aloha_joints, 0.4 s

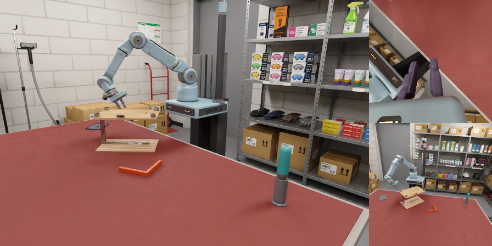R joints 18 52 -11 97 12 76 64, 509 -135 151, -22 51 -83, 63 -58 -52, 22. Torso joints 589. Base. Camera 1219 1221 450, -66 -71 -26, -73 68 1
[0.315, 0.904, -0.196, 1.692, 0.207, 1.328, 1.124, 0.30, 0.589, 0.000, 0.000, 0.000]

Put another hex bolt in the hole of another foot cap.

[0.275, 0.998, -0.387, 1.588, 0.274, 1.172, 1.439, 0.30, 0.588, 0.000, 0.000, 0.000]
